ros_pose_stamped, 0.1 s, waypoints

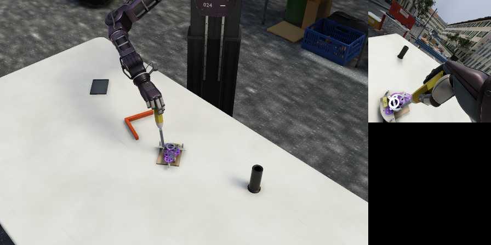R 574 -172 210, 20 25 -95, 76 57 31, 21, tips 13 14 104, 20 47 105, 4 49 105, -8 37 47, -18 35 43. Base. Camera 1695 35 1164, -74 -8 -66, -11 99 1
pose: {position: {x: 0.5743, y: -0.1720, z: 0.2104}, orientation: {x: 0.434, y: 0.886, z: 0.157, w: 0.038}}
gripper: {position: 0.0212}
thumb: {thumb_x: 0.0127, thumb_y: 0.0140, thumb_z: 0.1042}
index: {index_x: 0.0198, index_y: 0.0465, index_z: 0.1050}
middle: {middle_x: 0.0044, middle_y: 0.0489, middle_z: 0.1054}
ring: {ring_x: -0.0084, ring_y: 0.0366, ring_z: 0.0472}
little: {little_x: -0.0181, little_y: 0.0350, little_z: 0.0427}
base: {forward: 0.0000, left: 0.0000, turn_left: 0.000}

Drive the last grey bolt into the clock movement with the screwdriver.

pose: {position: {x: 0.5747, y: -0.1722, z: 0.2099}, orientation: {x: 0.435, y: 0.886, z: 0.156, w: 0.039}}
gripper: {position: 0.0068}
thumb: {thumb_x: 0.0123, thumb_y: 0.0259, thumb_z: 0.1023}
index: {index_x: 0.0192, index_y: 0.0427, index_z: 0.1043}
middle: {middle_x: 0.0050, middle_y: 0.0418, middle_z: 0.1022}
ring: {ring_x: -0.0084, ring_y: 0.0366, ring_z: 0.0470}
little: {little_x: -0.0178, little_y: 0.0345, little_z: 0.0430}
base: {forward: 0.0001, left: 0.0001, turn_left: 0.001}
